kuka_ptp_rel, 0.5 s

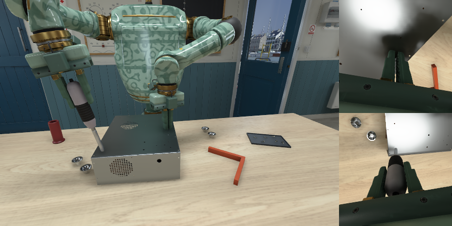R joints 101 30 -105 66 -98 93 -3, 576 -197 258, -7 18 -98, -13 97 19, 31. L joints 89 12 -111 84 108 -79 116, 462 31 120, 0 0 -100, -32 95 -1, 5. Torso joints 368. Base. Camera 981 -32 364, -93 13 -35, 14 99 -1

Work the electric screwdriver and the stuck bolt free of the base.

R: PTP_REL {A1 1.36, A2 -1.54, A3 -1.39, A4 2.45, A5 -2.72, A6 -0.11, A7 4.24}
R: GRIP(20.9)
L: PTP_REL {A1 -0.04, A2 -0.10, A3 0.02, A4 -0.20, A5 0.07, A6 -0.03, A7 -0.10}
L: GRIP(3.2)
